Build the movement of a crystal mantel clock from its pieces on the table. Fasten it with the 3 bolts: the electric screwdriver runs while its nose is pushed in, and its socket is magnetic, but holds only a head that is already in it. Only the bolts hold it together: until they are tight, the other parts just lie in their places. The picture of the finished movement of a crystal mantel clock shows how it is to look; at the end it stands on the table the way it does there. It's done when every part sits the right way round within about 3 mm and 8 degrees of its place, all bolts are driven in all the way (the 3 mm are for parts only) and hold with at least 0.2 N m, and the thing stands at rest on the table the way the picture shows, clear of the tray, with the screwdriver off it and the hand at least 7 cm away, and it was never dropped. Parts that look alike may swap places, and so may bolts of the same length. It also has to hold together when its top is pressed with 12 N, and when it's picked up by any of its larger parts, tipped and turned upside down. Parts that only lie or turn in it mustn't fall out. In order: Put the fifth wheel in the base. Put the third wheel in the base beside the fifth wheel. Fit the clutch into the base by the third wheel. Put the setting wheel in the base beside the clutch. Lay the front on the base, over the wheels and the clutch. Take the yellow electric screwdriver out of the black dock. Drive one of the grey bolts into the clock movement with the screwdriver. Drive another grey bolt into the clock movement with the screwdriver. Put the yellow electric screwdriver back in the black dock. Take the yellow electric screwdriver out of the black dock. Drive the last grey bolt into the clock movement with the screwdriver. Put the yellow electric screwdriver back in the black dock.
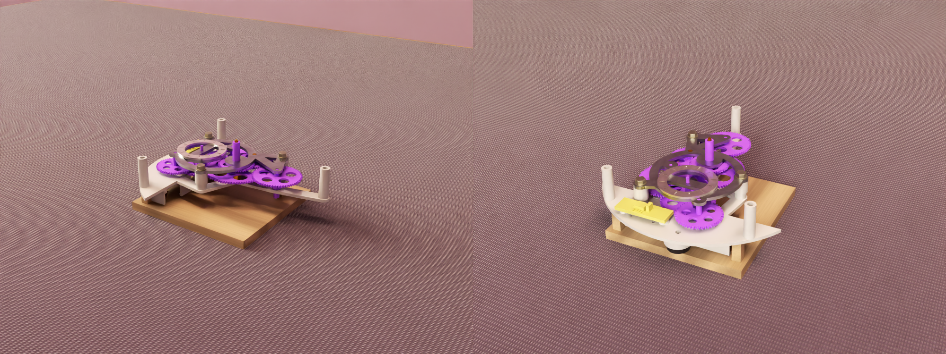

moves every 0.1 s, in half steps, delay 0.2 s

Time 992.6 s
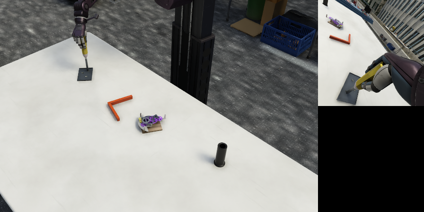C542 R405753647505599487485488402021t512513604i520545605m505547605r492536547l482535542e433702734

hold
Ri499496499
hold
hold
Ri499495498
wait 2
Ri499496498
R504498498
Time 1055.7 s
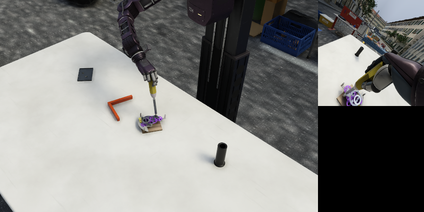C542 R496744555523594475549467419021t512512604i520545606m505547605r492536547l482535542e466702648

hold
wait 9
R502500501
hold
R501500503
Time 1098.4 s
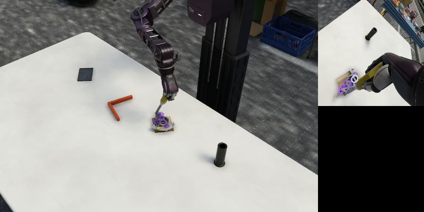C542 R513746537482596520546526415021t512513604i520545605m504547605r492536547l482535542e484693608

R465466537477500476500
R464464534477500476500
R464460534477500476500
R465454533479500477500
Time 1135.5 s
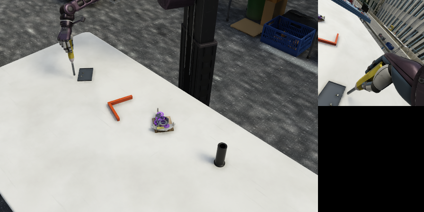C542 R390749631506599487483488402021t512513604i520544605m504547605r492536547l482535542e435700706

R521508501
R512510500
hold
hold
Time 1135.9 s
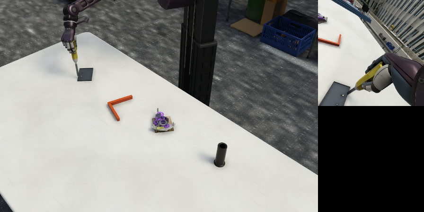C542 R394751632506599487483488402021t512513604i520544605m504547605r492536547l482535542e436702709

hold
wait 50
R504498500
R508498503
R510496506
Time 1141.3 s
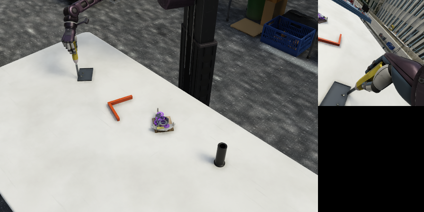C542 R395752632507599487483488402021t512513604i520544605m504547605r492536547l482535542e437702709

R510496506
R510498506
R511498505
R511498505
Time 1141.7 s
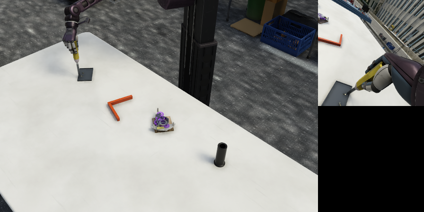C542 R396751633507599487483488402021t512513604i520544605m504547605r492536547l482535542e437703711

R510500504
R506502501
hold
R503500499
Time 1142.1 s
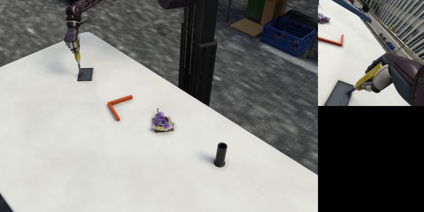C542 R397752634507599487483488402021t512512604i520544605m504547605r492536547l482535542e437703713

R503500499
R503502499
hold
R503500499
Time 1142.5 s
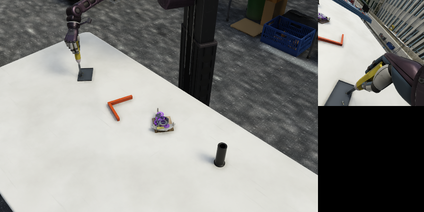C542 R397753634507599487483488402021t512513604i520544605m504547605r492536547l482535542e437704713

R503500499
R503502499
R503496499
hold
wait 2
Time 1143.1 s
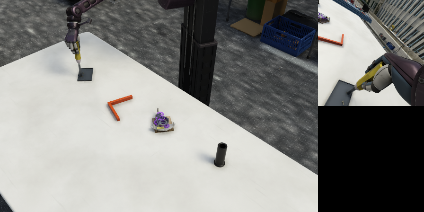C542 R398753634507599487483488402021t512512604i520544605m504547605r492536547l482535542e438704713

hold
hold
hold
hold
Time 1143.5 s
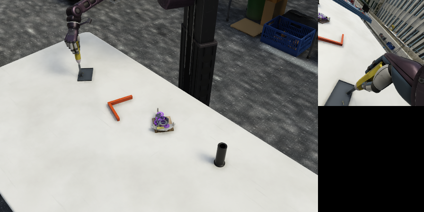C542 R398753634507599487483488402021t512512604i520544605m504547605r492536547l482535542e438704713

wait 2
R501498498
R504498498
hold
R506500499
R503500502
R501498503
R497498501
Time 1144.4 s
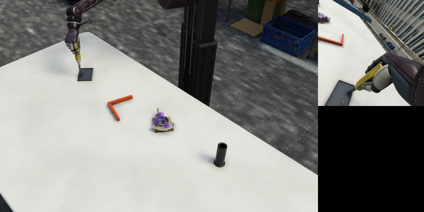C542 R398753634507599487483488402021t512513604i520544605m504547605r492536547l482535542e438704713

R498498496
R501498494
R506498494
R506498499
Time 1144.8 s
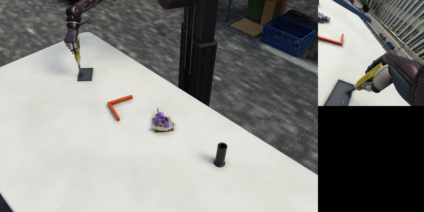C542 R397753634507599487483488402021t512513604i520544605m504547605r492536547l482535542e438704713

hold
hold
hold
hold
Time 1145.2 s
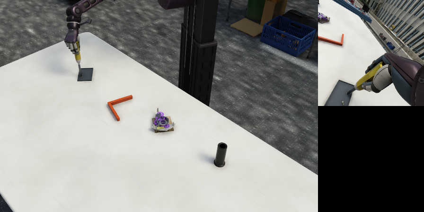C542 R398753634507599487483488402021t512513604i520544605m504547605r492536547l482535542e438704713

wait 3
Re520536487
hold
hold
R503498499500500500500
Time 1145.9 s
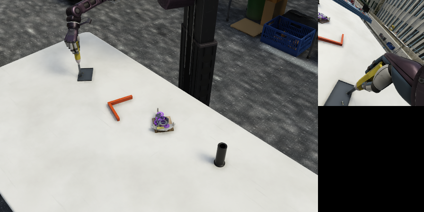C542 R398753634507599487483488402021t512513604i520544605m504547605r492536547l482535542e439706712

R504498500
R512496500
R519496500
R523496500
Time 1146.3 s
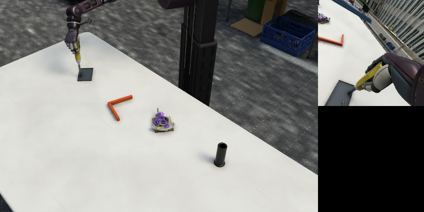C542 R398753634507599486483488402021t512513604i520544605m504547605r492536547l482535542e440708712

R525496501
R525496501
R526496500
R526496500
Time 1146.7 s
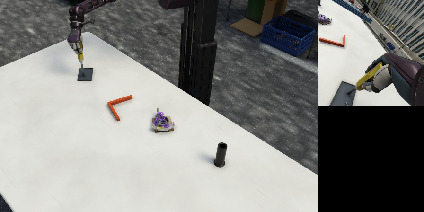C542 R402753634507599486483488402021t512513604i520544605m504547605r492536547l482535542e441710714

R523498500
R521498501
R516498501
hold
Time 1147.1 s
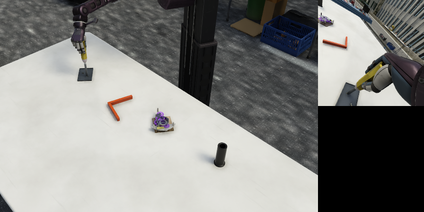C542 R406753635507599487483488402021t512513604i520544605m504547605r492536547l482535542e442711717

hold
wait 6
R504494498
R504484498
R499476497
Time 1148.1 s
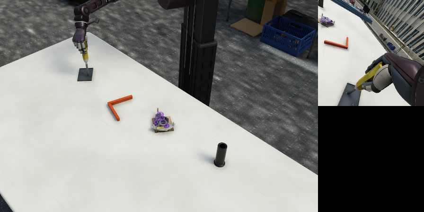C542 R407753635507599486483488402021t512513604i520544605m504547605r492536547l482535542e443711718

R482478496
R465486492
R454490488
R454490488
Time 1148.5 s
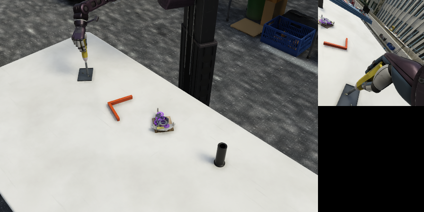C542 R406750635507599486483488402021t512513604i520544605m504547605r492536547l482535542e442710718

R455492489
R459494491
R463494491
R472496492
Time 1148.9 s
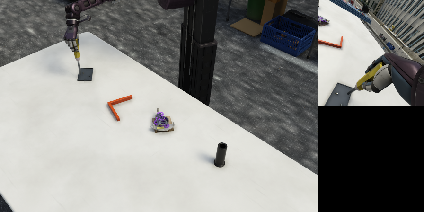C542 R397749633507599487483488402021t512513604i520544605m504547605r492536547l482535542e439707710

R482498496501500503500
R492502497
R497500501
hold
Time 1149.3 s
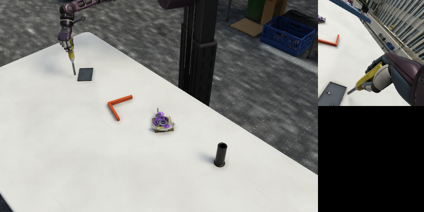C542 R390748631507599486483488402021t512513604i520544605m504547605r492536547l482535542e437704704

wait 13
Rt500513498
hold
hold
hold
hold
hold
hold
hold
hold
hold
hold
Rm500492496
hold
hold
hold
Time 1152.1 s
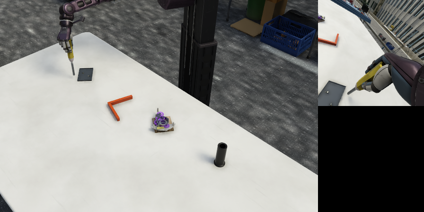C542 R389749631506599486483488402021t512513604i520544605m505547605r492536547l482535542e437704704

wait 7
Rt501513498
hold
hold
hold
hold
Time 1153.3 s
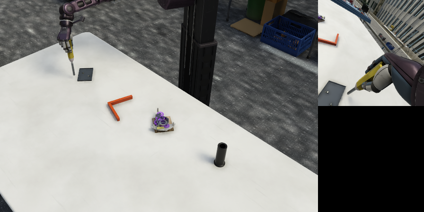C542 R389749631506599486483488402021t513513604i520544605m505547605r492536547l482535542e437704704

hold
Rt500513498
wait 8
Rt499513498
hold
hold
hold
hold
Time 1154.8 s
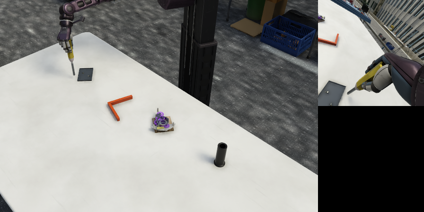C542 R389749631506599486483488402021t512513604i520544605m505547605r492536547l482535542e437704704

Rm500491496
hold
hold
hold
hold
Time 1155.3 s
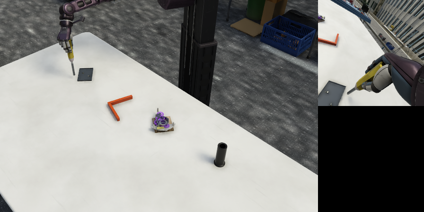C542 R389749631506599486483488402021t512513604i520544605m505547605r492536547l482535542e437704704

hold
Rt500513498
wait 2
R511498497
R524500499
R539502498
R552502499501500498500t501513498m499491495
R556500497
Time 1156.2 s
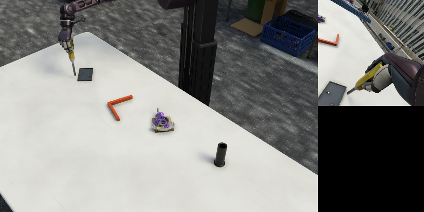C542 R391749631506599486483488402021t512513604i520544605m505547605r492536547l482535542e438705705

R555500499
R548498499
R543500499e506506525
R533502500
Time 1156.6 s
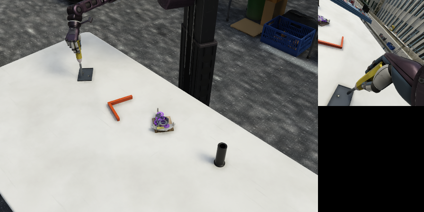C542 R401750631507599487483488402021t513513604i520544605m505547605r492536547l482535542e440709711

R523506500
R514506500t500513498
R506502499501500498500
hold
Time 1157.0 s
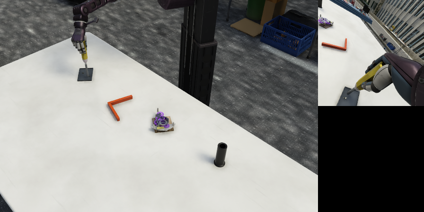C542 R408751631507599487483488402021t513513604i520544605m505547605r492536547l482535542e442710715

hold
hold
Rt499513498
hold
hold
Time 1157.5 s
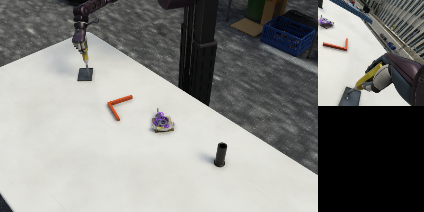C542 R408751631508599487483489402021t513513604i520544605m505547605r492536547l482535542e442710715

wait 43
Rt500513498
hold
R503500499
R503506499
R502510504
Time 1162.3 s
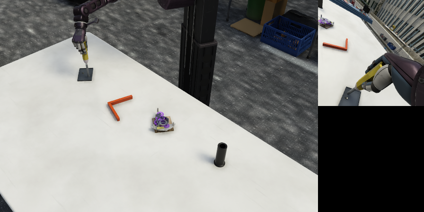C542 R408751631508599487483489402021t512513604i520544605m505547605r492536547l482535542e442710715

R502508508
R500504512
R499500513
R499498513
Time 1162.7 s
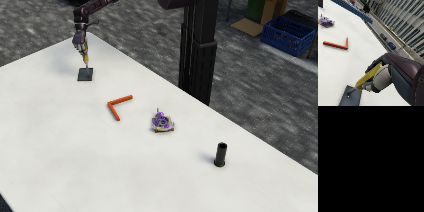C542 R408753632508599487483489402021t512513604i520544605m505547605r492536547l482535542e442711716

R500498514
R503496514
R507496516
R509496515
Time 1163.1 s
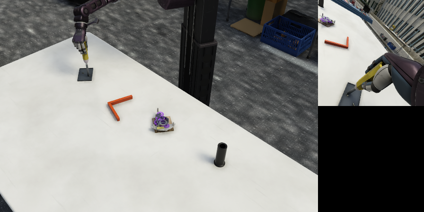C542 R407754635508599487483489402021t512513604i520544605m505547605r492536547l482535542e443711718

R514498511
R515498507
R514500500
R505498496
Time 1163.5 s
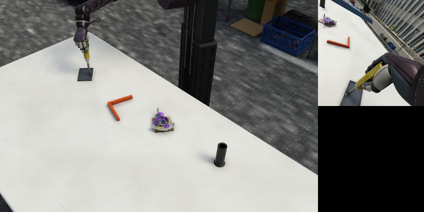C542 R409754638508599487483489402021t512513604i520544605m505547605r492536547l482535542e443711721

R496492495
R492486505
R498484518
R504488528
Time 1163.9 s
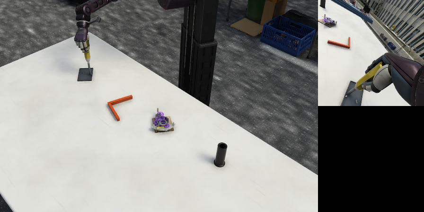C542 R409753638508599487483489402021t512513604i520544605m505547605r492536547l482535542e444711721

R510494530m500491495
R509502524
R505510510
R502510504
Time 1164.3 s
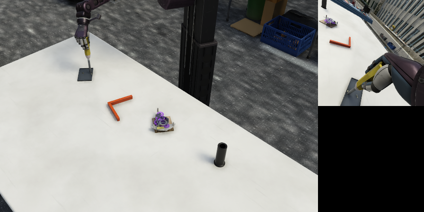C542 R410752643508599487483488402021t512513604i520544605m505547605r492536547l482535542e444711726

R503506499i500498499
hold
hold
hold
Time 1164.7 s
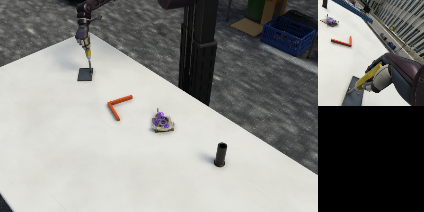C542 R410754644508599487483489402021t512513604i520545605m506547605r492536547l482535542e445711727

hold
Rt501513498
hold
hold
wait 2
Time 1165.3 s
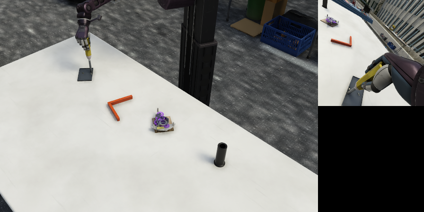C542 R410754644508599487483489402021t513513604i520545605m506547605r492536547l482535542e445711727

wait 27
Rm499490495
hold
hold
Rm498490495
hold
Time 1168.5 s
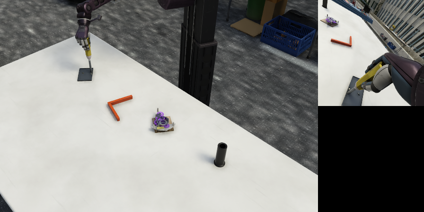C542 R410754644508599487483489402021t513513604i520545605m507547605r492536547l482535542e445711727

hold
Rt501513498
hold
hold
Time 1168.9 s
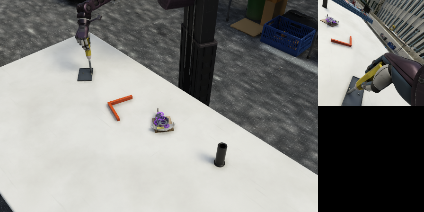C542 R410754644508599487483489402021t513513604i520545605m505547605r492536547l482535542e445711727

hold
Rt500513498
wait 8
Rt499513498
hold
R498498499499504497500
R486498503499514490500
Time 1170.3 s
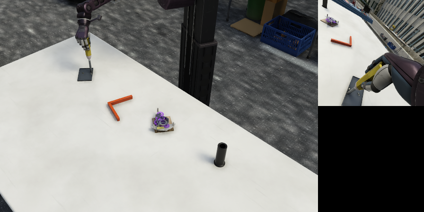C542 R410754644508599487483489402021t513513604i520545605m505547605r492536547l482535542e445711727

R474498507496524483500
R468498510497530479500
R467500512495530478500
R467502515497530479500
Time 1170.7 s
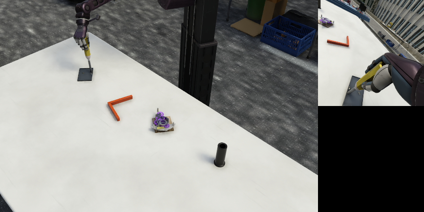C542 R407754645513598485474489404021t513513604i520545605m505547605r492536547l482535542e445711726

R469504516498530477500i499498500
R471508517498532477500
R470508519496532476500
R473508521495530478500
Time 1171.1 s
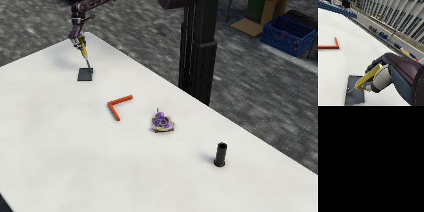C542 R401755648524595479454492412021t513513604i520545605m505547605r492536547l482535542e445711725

R475510522497530479500
R476512520497532479500
R476514523499532478500
R480514525499530478500
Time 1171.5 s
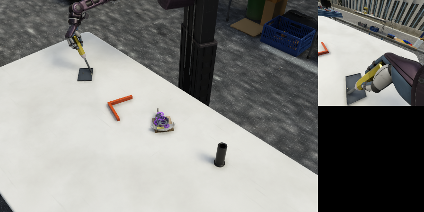C542 R395757651534589469435498424021t513513604i520545606m505547605r492536547l482535542e445712725

R482516529498530480500
R484518530498530480500
R485518531499530478500
R488520528499530478500
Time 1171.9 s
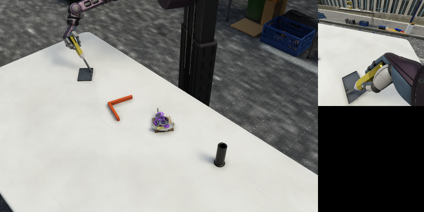C542 R390760656539583460421508439021t513513604i520545606m505547605r492536547l482535542e445712725

R490522527499530478500
R492524528499528478500
R494524529498528477500
R498524529498528477500
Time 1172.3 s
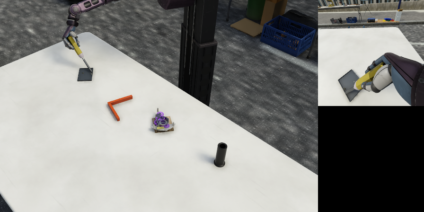C542 R387764662542576450412521456021t513513604i520545606m505547605r492536547l482535542e446713726

R501526529499528478500
R503526530500530477500
R504528528500530477500e504500509
R506528528500528477500t498512498
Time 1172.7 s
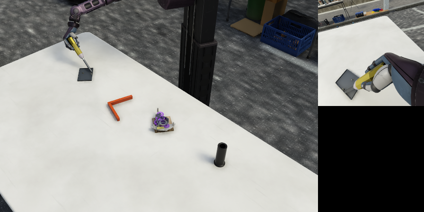C542 R386768667543568440410534473021t514513604i520545606m506547605r492536547l482535542e447714727

R508528529499526476500t497512498
R513528529499526476500m499491495
R515526528499526476500t496512498
R518526528500526477500i499496498
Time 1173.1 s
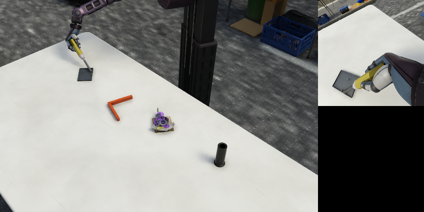C542 R387774673542559431414549490021t515513604i520546606m506547605r491536547l482535542e448715728

R519526526499526476500t495512498
R521526523499526476500
R522526521499526476500
R524524522498528473500
